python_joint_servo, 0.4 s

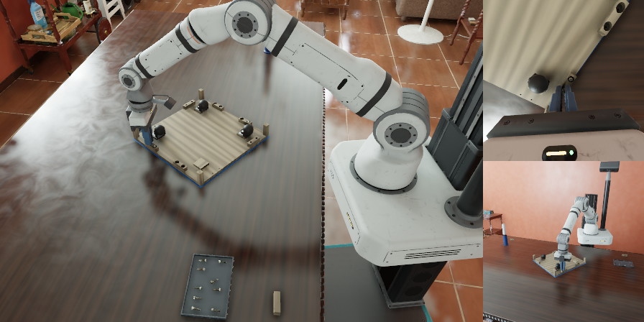R joints 23 56 71 0 52 167, 676 -267 36, 0 0 -100, 19 98 0, 5. Torso joints 455. Base. Camera 486 645 776, -7 -73 -68, -99 10 0
arm.servo_j([0.409, 0.985, 1.242, 0.002, 0.915, 2.921])
arm.gripper.move(0.005)
torso.move(0.455)
base.move(0.000, 0.000, 0.000)

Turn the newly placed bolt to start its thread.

arm.servo_j([0.409, 0.981, 1.243, 0.002, 0.916, 2.921])
